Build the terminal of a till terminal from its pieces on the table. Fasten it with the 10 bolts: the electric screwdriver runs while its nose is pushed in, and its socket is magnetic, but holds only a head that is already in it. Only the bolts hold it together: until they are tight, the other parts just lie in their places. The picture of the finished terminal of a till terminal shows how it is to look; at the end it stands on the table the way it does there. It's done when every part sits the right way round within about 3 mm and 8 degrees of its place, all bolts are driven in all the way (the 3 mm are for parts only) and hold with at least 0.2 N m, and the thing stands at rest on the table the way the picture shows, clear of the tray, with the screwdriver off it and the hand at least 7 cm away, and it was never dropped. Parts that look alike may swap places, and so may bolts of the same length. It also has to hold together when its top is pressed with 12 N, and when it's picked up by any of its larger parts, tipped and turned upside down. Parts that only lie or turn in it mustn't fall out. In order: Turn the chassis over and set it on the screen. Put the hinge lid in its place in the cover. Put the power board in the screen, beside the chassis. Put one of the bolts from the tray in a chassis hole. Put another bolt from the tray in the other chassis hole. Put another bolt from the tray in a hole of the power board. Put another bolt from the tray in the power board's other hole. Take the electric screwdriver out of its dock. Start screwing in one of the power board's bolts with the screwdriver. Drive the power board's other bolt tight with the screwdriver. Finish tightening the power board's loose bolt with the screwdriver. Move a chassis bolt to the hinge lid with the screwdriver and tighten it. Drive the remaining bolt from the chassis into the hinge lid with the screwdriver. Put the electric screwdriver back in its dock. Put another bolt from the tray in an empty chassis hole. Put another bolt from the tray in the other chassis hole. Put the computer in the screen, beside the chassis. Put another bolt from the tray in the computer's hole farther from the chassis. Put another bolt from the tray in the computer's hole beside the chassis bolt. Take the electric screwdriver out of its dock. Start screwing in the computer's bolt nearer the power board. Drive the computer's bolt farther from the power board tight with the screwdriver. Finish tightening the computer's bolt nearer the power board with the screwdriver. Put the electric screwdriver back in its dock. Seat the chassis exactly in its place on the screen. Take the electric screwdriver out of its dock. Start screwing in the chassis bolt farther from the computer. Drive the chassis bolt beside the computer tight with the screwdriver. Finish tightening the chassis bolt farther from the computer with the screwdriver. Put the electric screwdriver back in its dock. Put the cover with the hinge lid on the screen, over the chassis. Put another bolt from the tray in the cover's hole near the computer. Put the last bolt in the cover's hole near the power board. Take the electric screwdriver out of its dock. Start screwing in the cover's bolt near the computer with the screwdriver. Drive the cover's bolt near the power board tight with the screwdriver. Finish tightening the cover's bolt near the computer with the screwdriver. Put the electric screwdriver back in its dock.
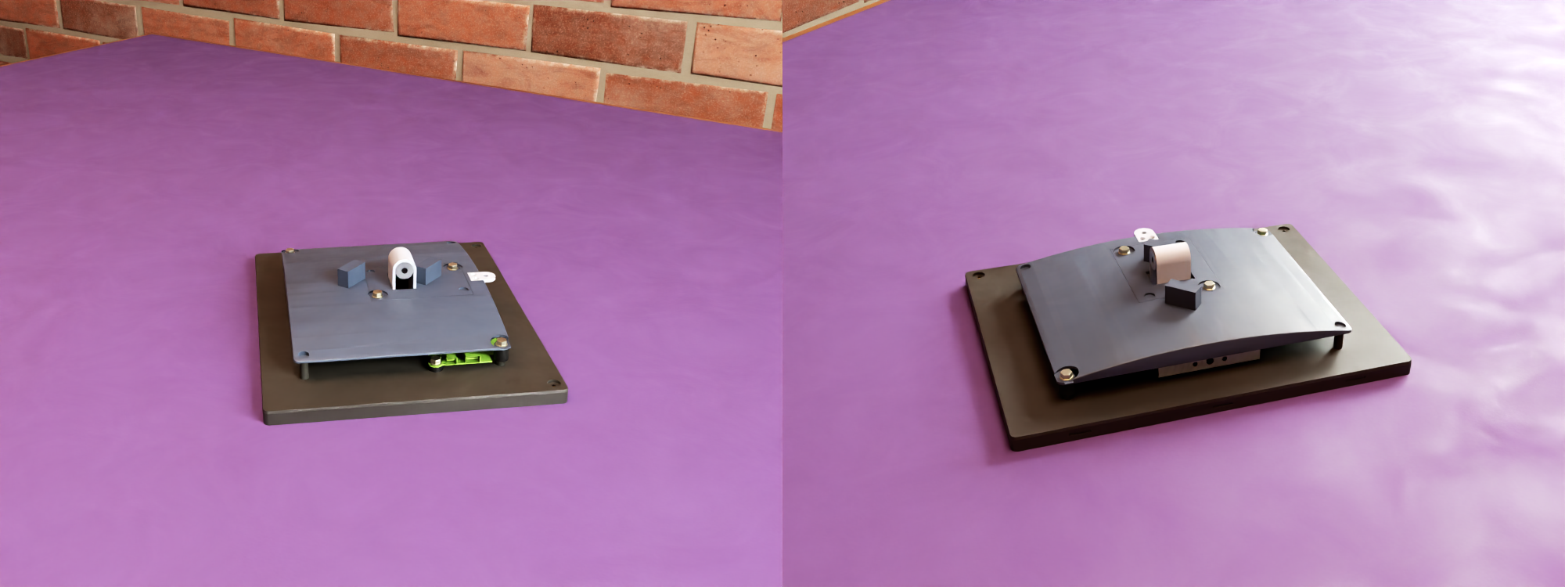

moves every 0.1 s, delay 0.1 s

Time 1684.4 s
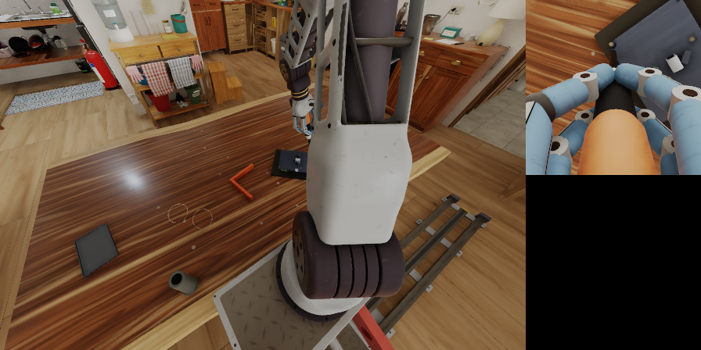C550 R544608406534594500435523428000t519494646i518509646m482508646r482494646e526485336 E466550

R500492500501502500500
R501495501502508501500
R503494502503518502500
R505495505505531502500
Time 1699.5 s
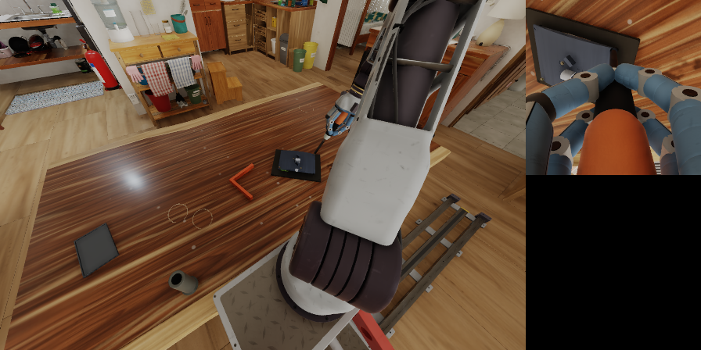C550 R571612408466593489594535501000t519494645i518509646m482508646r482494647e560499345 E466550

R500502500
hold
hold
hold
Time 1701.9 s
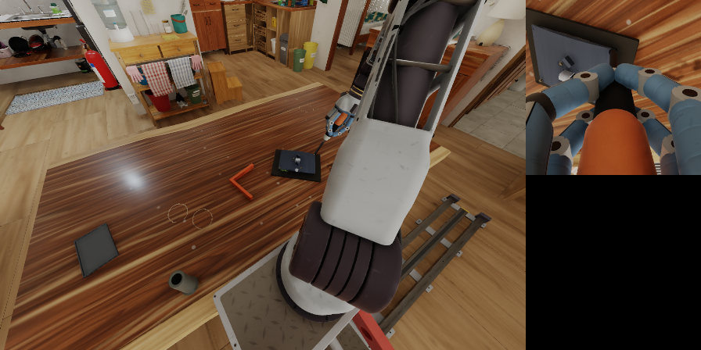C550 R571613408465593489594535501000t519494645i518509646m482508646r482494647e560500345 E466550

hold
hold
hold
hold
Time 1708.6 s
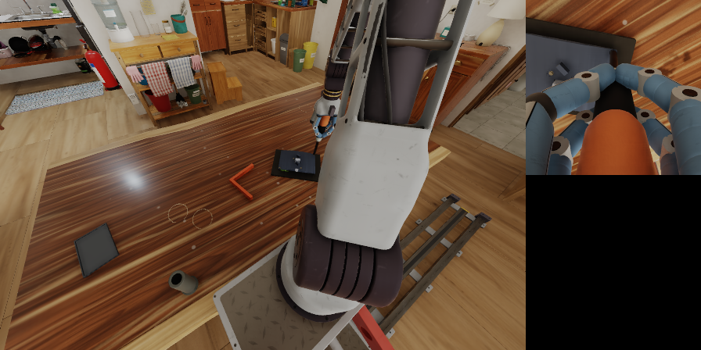C550 R558611404501600500600499503000t519495645i518509646m482508646r482495646e542486335 E466550

hold
hold
hold
hold
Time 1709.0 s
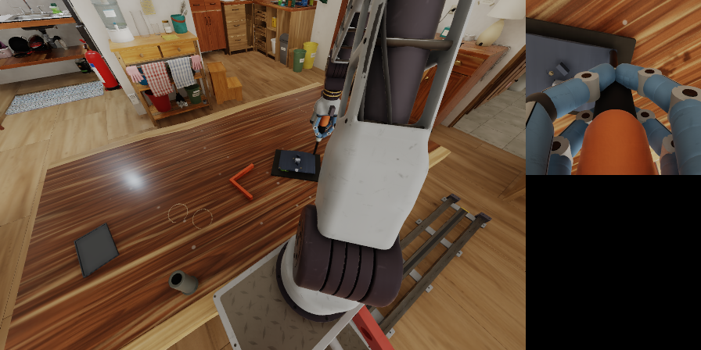C550 R558611404501600500600499503000t519495645i518509646m482508646r482495646e542486335 E466550

hold
hold
hold
hold
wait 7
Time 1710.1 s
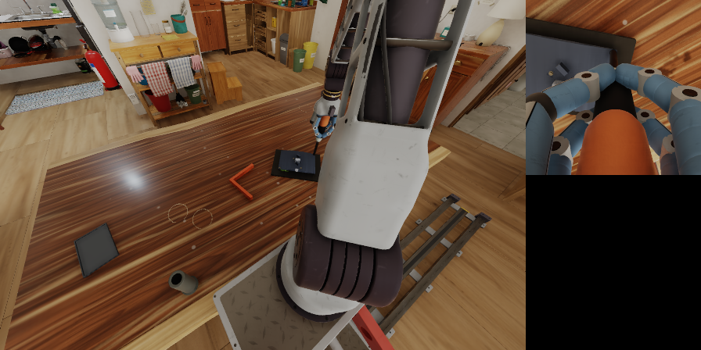C550 R558611404501600500600499503000t519495645i518509646m482508646r482495646e542486336 E466550

hold
hold
hold
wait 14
R500500500
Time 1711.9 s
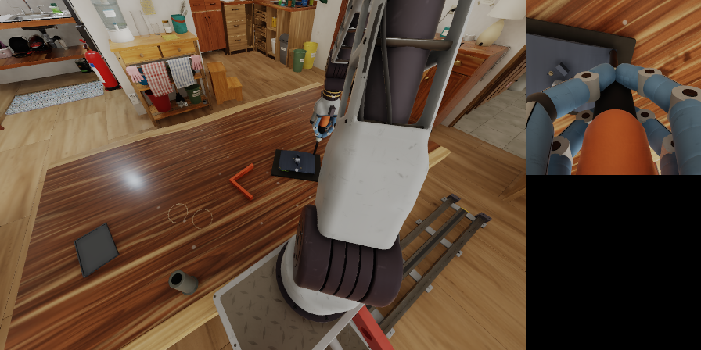C550 R558611404501600500600499503000t519495645i518509646m482508646r482495646e542486336 E466550

R500498500
hold
hold
hold
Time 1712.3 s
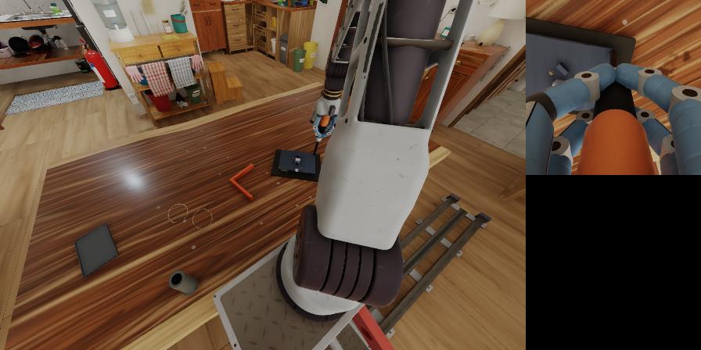C550 R558611404501600500600499503000t519495645i518509646m482508646r482495646e542486335 E466550

hold
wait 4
R499499500
R498499499501500499500
R496500498502500497500
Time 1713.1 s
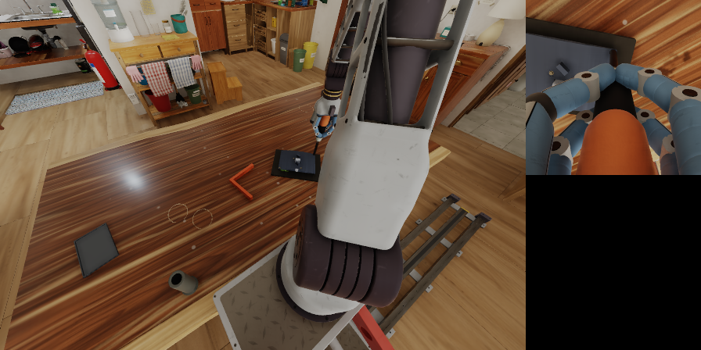C550 R558611404501600500600499503000t519495645i518509646m482508646r482495646e541486335 E466550

R493500496504500495500
R491501495505501493500
R489501494505501491500
R488502493506500490500
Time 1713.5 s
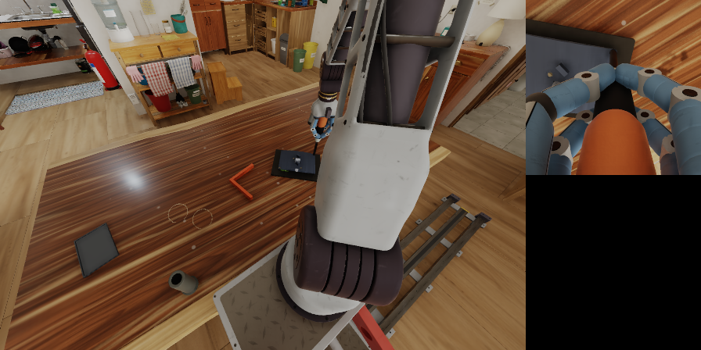C550 R556611403510599506599490502000t519495645i518508646m482508646r482494646e537483332 E466550

R487503492507500490500
R486504492507500490500
R487504493506500490500
R488505493506500490500
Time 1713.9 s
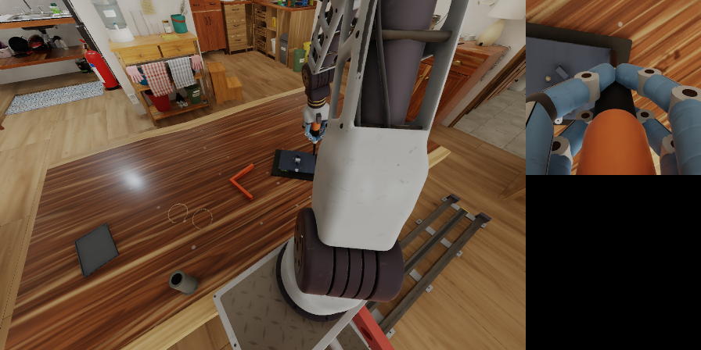C550 R551612400525596514597475500000t519495645i518508646m482508646r482494646e530481329 E466550

R490506493506500492500
R491506495505500494500
R494504497503500496500
R495502498502500497500
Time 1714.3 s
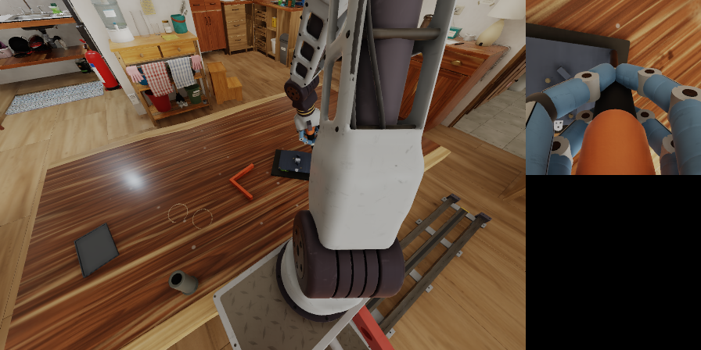C550 R547614397536591521593464498000t519495645i518509646m482508646r482494646e526481329 E466550

R496498498
R496493498
R496487497
R495486496
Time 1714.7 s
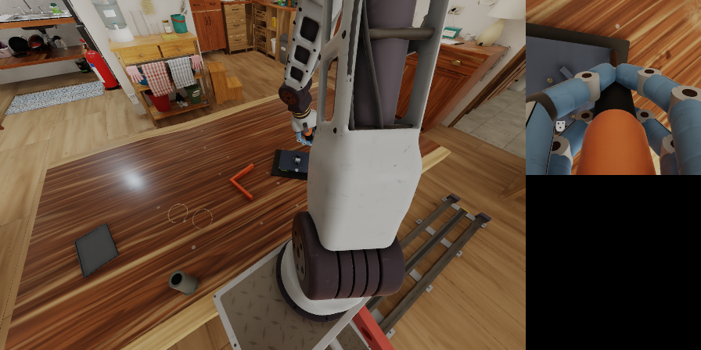C550 R545612397538590523592462497000t519495645i518508646m482507646r482494646e525479326 E466550

R496488497
R498491498
R499495499500500501500
hold
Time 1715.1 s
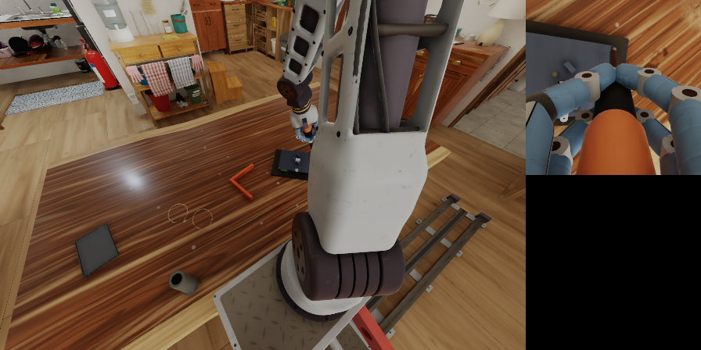C550 R544608395537590523593462498000t519495645i518508646m482507646r482494646e524477323 E466550

hold
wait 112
R500498500
R500493500499499500500
R500487499498498500500
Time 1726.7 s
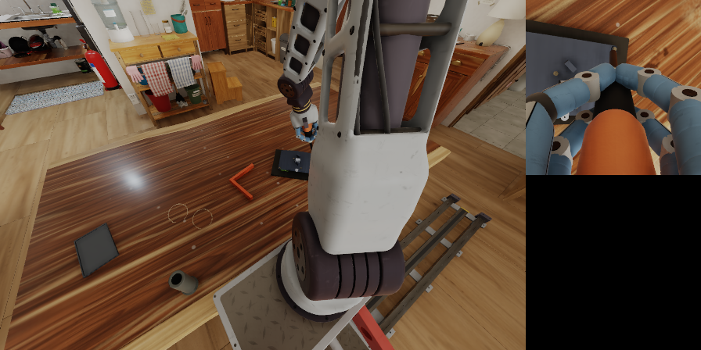C550 R544608395537590523593463498000t519495645i518508646m482507646r482494646e525477322 E466550

R495482497495495501500
R489481496492491502500
R485483496489486503500
R486487496487482505500
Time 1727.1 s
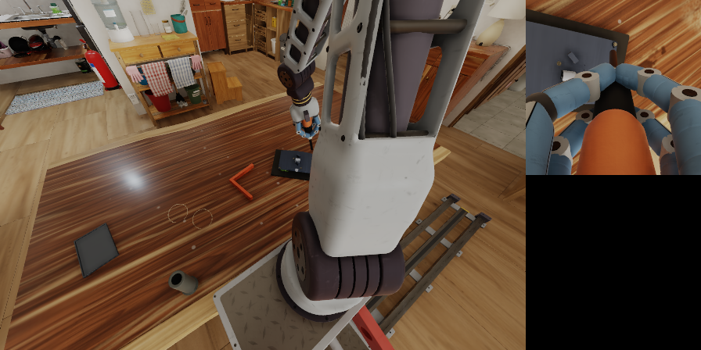C550 R541601394533593518593465510000t519495645i518508646m482507646r482494646e524475317 E466550

R488490496487478507500
R490492495488476509500
R491495493490475510500
R493497491492475511500
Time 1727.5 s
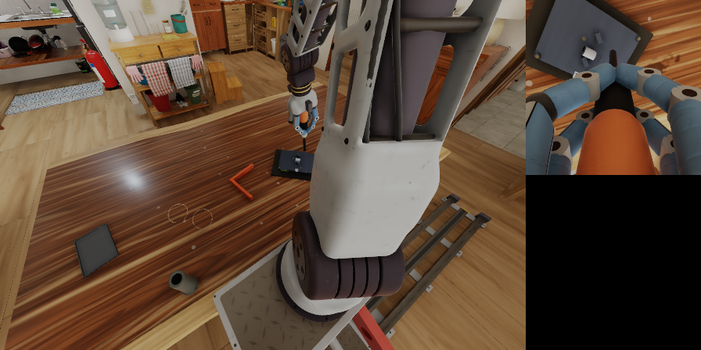C550 R535597392519598509587479544000t519495645i518508646m482507646r482494646e526474315 E466550

R494499489495474512500
R494500487497474512500
R492502486500476511500
R491504485502478510500
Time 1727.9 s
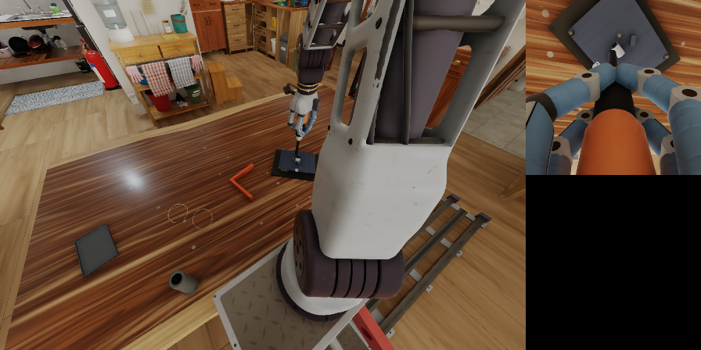C550 R532597387500600506567495574000t519495645i518508646m482507646r482494646e529472312 E466550

R488507485502482508500
R486509486502487506500
R487515489502493503500
R491519491501497501500
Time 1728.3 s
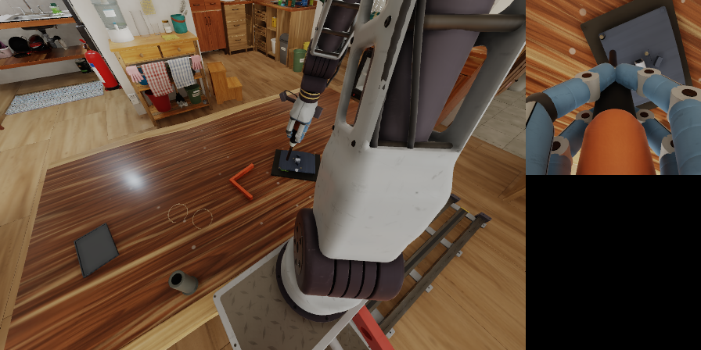C550 R527600382488599508550499586000t519495645i518508646m482507646r482494646e530472310 E466550

R495518495m500484492
R498512498
R500506499
hold
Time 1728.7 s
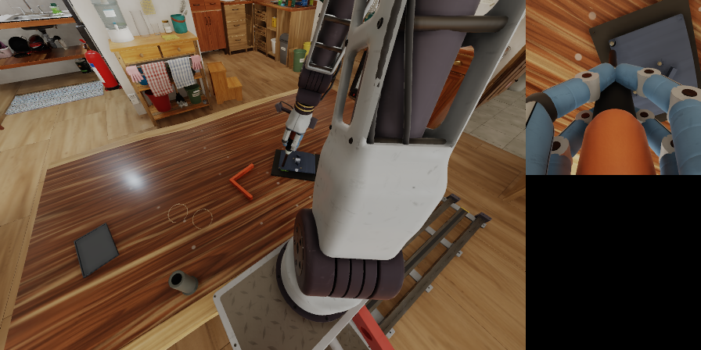C550 R524608379487599509548499588000t519495645i518508646m482507646r482494646e529473314 E466550

hold
hold
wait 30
R498499501
R496500502
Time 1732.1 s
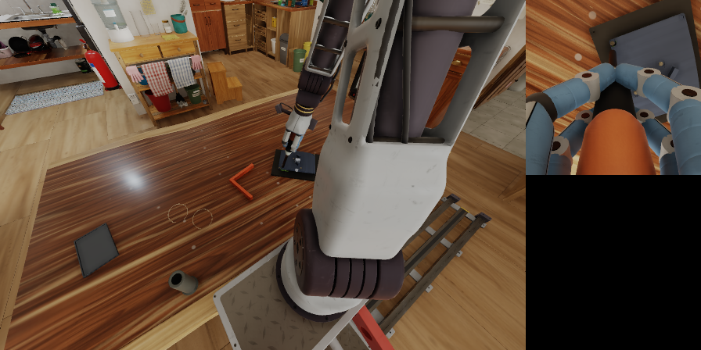C550 R524608379487599508548499588000t519495645i518508646m482507646r482494646e529473314 E466550

R494501502
R494501503
R495500503
R497500502
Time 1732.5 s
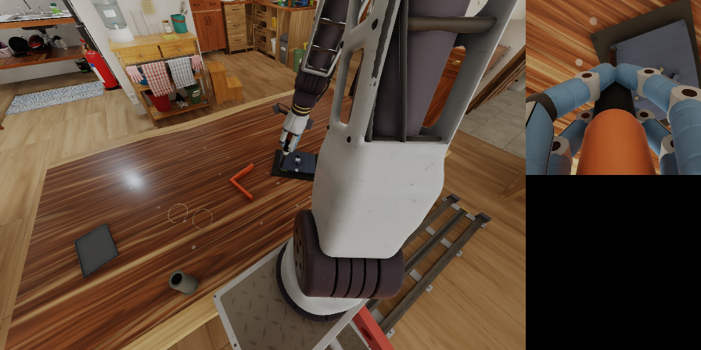C550 R522609380487599508548499588000t519495645i518508646m482507646r482494646e529474315 E466550

hold
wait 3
R500498500
R500500500
R500502500e500504499
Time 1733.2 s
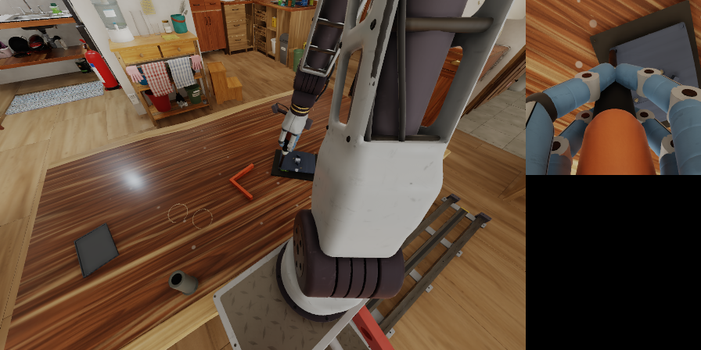C550 R521609381487599509548499588000t519495645i518508646m482507646r482494646e528474315 E466550

R500503500
hold
hold
hold
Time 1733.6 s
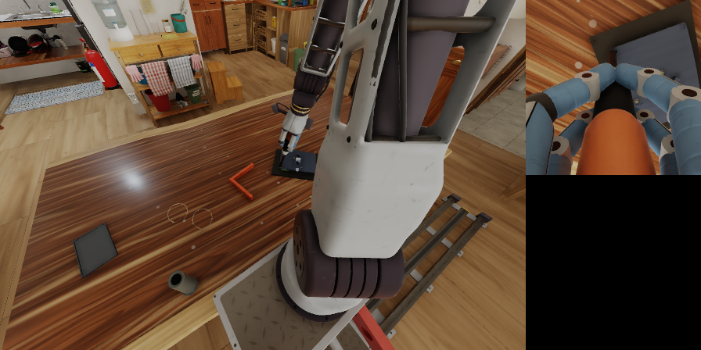C550 R522609380487599509548499588000t519495645i518508646m482507646r482494646e528474315 E466550

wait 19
R500500500
R500502500
R500503500
hold
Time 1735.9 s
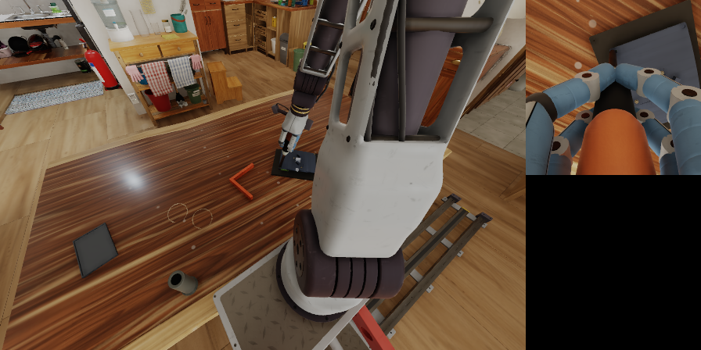C550 R521609380487599508548499588000t519495645i518508646m482507646r482494646e528474316 E466550

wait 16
R500501500
R500503500
R500504500
hold
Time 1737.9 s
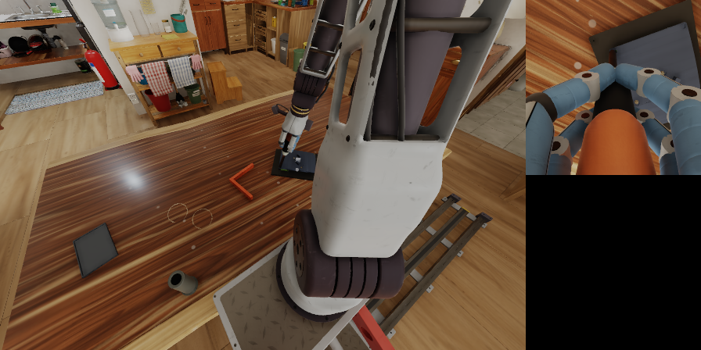C550 R522610380487599509548499588000t519495645i518508646m482507646r482494646e528474316 E466550

hold
hold
hold
hold
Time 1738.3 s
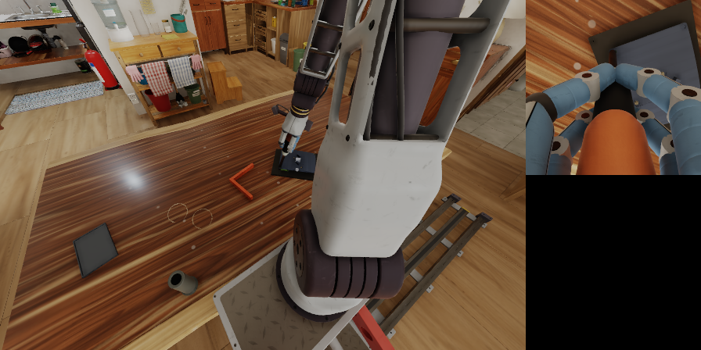C550 R521610381487599509548498588000t519495645i518508646m482507646r482494646e528474317 E466550

hold
hold
hold
hold
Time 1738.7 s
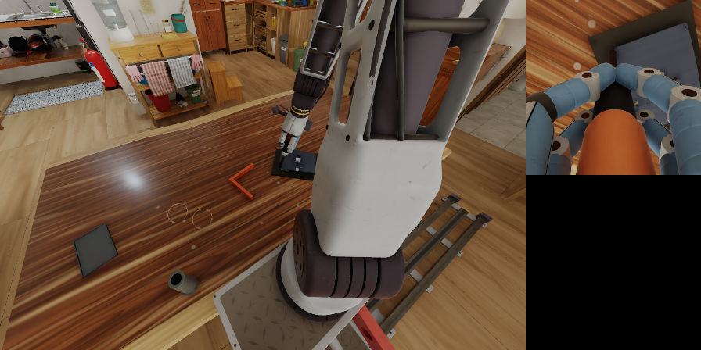C550 R521610381487599509548498588000t519495645i518508646m482507646r482494646e528474316 E466550

hold
hold
hold
hold
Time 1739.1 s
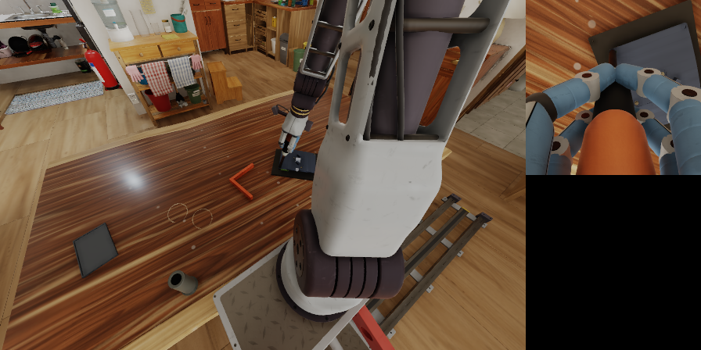C550 R521610381487599509548498588000t519495645i518508646m482507646r482494646e528474316 E466550

hold
hold
hold
hold
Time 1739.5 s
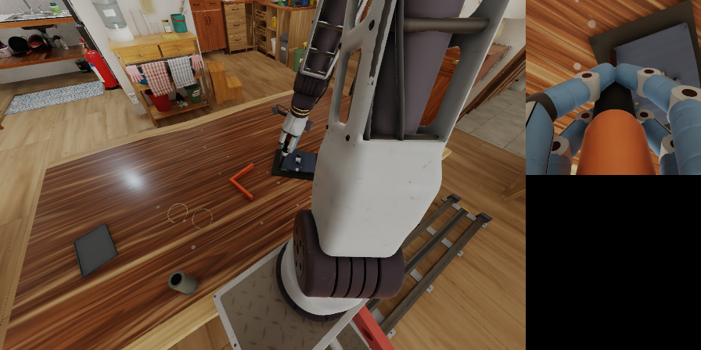C550 R521610381487599509548498588000t519495645i518508646m482507646r482494646e528474316 E466550

hold
hold
hold
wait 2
R499500500499500499500
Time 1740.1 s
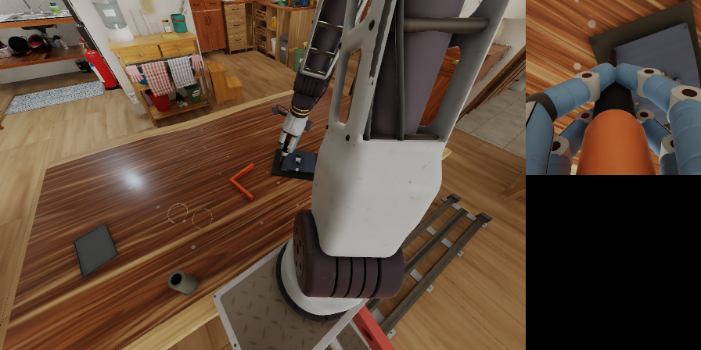C550 R521610381487599509548498588000t519495645i518508646m482507646r482494646e528474316 E466550

R497499501499500498500
R496498502498500497500
R495498503497500496500
R493498504497500495500
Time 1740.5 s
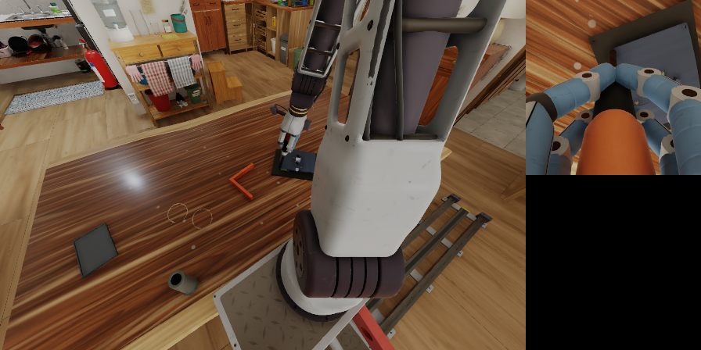C550 R520610381490599507548499588000t519495645i518508646m482507646r482494646e527475317 E466550

R492498504497500494500
R493498504497500495500
R494498503497500496500
R495498502498500497500
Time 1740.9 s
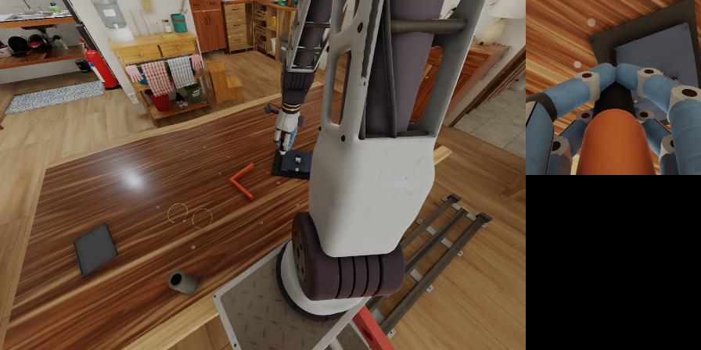C550 R518610383498600503548499588000t520495645i518508646m482507646r482494646e524476320 E466550

R496499502498500497500
hold
hold
hold
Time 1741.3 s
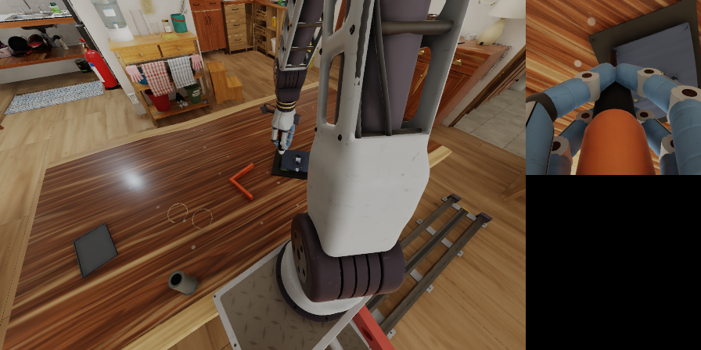C550 R517610383501600500548499588000t520495645i518508646m482507646r482494646e523476321 E466550

hold
hold
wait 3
R501499500
hold
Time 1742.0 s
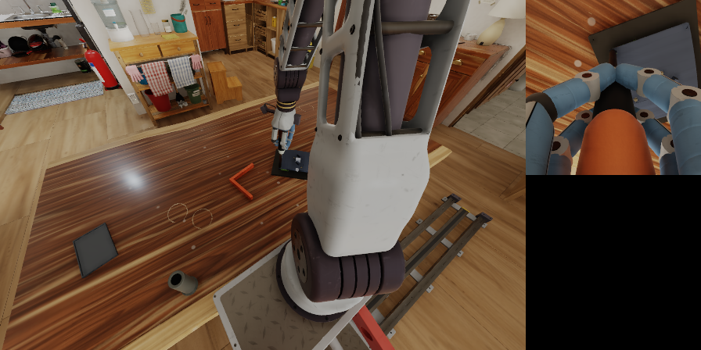C550 R517610383501600501548499588000t520496645i518508646m482507646r482494646e523476321 E466550

hold
hold
hold
hold
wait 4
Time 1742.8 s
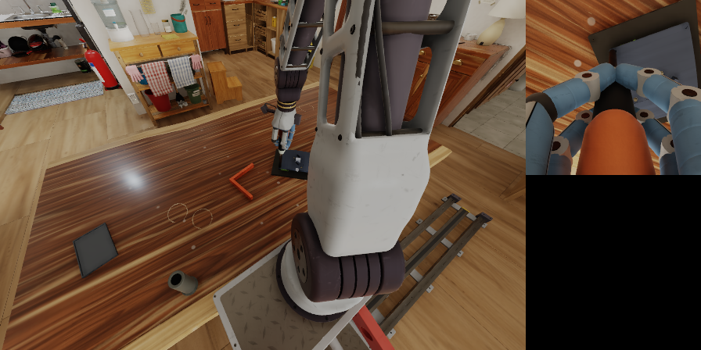C550 R517610383501600501548499588000t520495645i518508646m482507646r482494646e523476321 E466550

hold
hold
hold
hold
